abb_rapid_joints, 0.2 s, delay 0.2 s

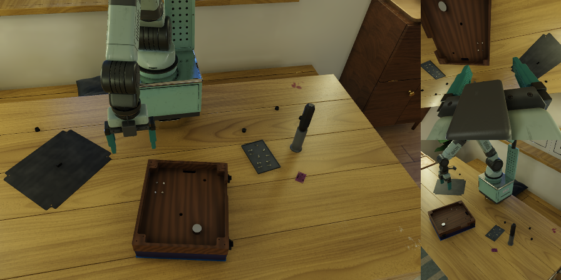R joints 13 23 1 108 0 49 -12, 435 -128 298, 0 0 -100, 0 -100 0, 94. Camera 1063 -76 973, -66 17 -73, 20 98 5
MoveAbsJ [13.2,22.7,0.6,107.8,-0.3,49.5,-12.4], vmax, fine, tool0;
g_MoveTo 94.0;

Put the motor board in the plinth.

MoveAbsJ [5.5,26.8,0.6,104.0,-0.4,49.1,0.1], vmax, fine, tool0;
g_MoveTo 86.5;
